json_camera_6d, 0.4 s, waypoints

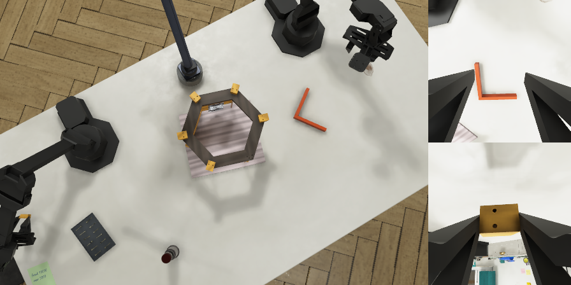R -681 271 1333, 2 -57 82, -100 -3 0, 31. L 466 -287 1222, -1 18 98, 86 50 -8, 44. Camera 1414, 0 -19 -98
{"right": {"position": [-0.681, 0.271, 1.333], "rotation": [-0.028, 0.822, 0.568, -0.999, -0.035, 0.001], "gripper": 0.031}, "left": {"position": [0.466, -0.287, 1.222], "rotation": [0.503, -0.848, 0.166, 0.864, 0.497, -0.080], "gripper": 0.044}}

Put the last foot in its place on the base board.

{"right": {"position": [-0.575, 0.348, 1.253], "rotation": [0.252, 0.898, 0.360, -0.967, 0.244, 0.068], "gripper": 0.027}, "left": {"position": [0.466, -0.287, 1.222], "rotation": [0.504, -0.848, 0.165, 0.864, 0.498, -0.079], "gripper": 0.044}}
